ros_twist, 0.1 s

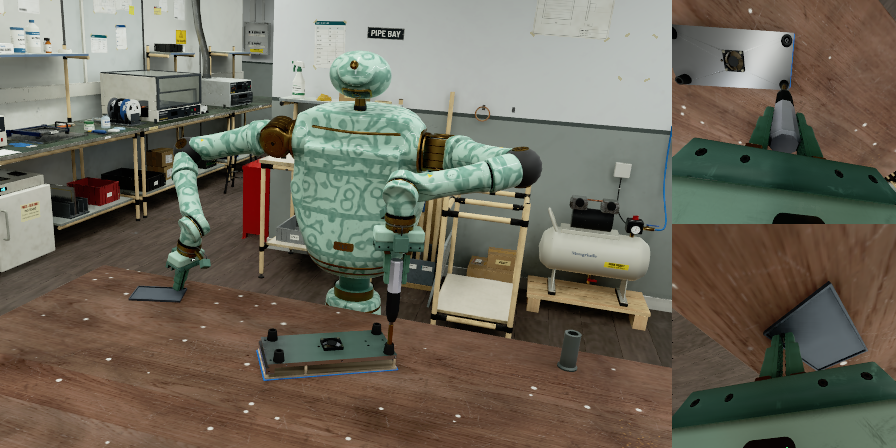R 247 -479 780, -6 -30 -95, 98 -18 0, 6. L 436 209 991, 0 0 -100, -36 93 0, 29. Base. Camera 1757 454 1515, -92 -27 -29, -30 95 5

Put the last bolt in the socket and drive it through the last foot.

right_twist: {linear: {x: 0.010, y: 0.001, z: 0.010}, angular: {x: 0.00, y: 0.00, z: 0.09}}
right_gripper: {position: 0.000}
left_twist: {linear: {x: 0.000, y: 0.000, z: 0.000}, angular: {x: 0.00, y: 0.00, z: 0.00}}
left_gripper: {position: 0.019}
cmd_vel: {linear: {x: 0.000, y: 0.000}, angular: {z: 0.00}}
